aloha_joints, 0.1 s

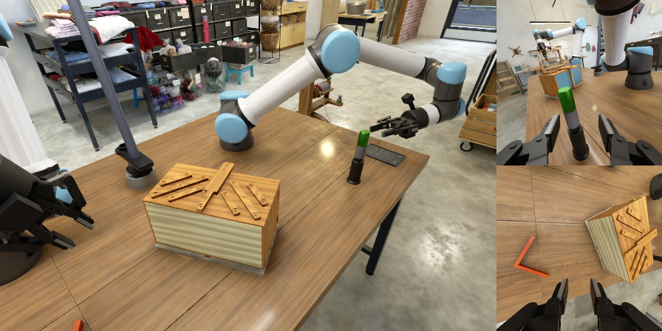R joints -15 -19 115 89 67 -17, 432 -286 292, 1 41 -91, 0 91 41, 33. L joints -41 54 52 25 72 -8, 583 598 173, -49 -86 -15, -84 51 -19, 55. Camera 854 -306 619, -58 58 -57, 72 69 -3
[-0.722, 0.937, 0.914, 0.441, 1.252, -0.143, 0.65, -0.267, -0.340, 2.015, 1.562, 1.168, -0.288, 0.38]

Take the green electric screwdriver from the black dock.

[-0.699, 1.070, 0.812, 0.364, 1.228, -0.055, 0.65, -0.267, -0.339, 2.014, 1.561, 1.168, -0.289, 0.38]
